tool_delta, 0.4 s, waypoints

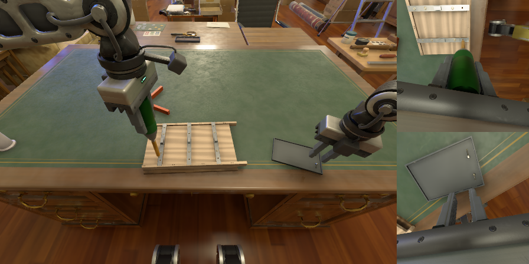R 342 399 248, -5 100 6, 89 7 -45, 23. L -117 264 254, 0 100 -1, -21 0 -98, 37. Base. Head 0 50. Camera 468, 0 77 64, 100 0 0

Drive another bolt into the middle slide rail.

R504522526492496509486 L500500499500500500463
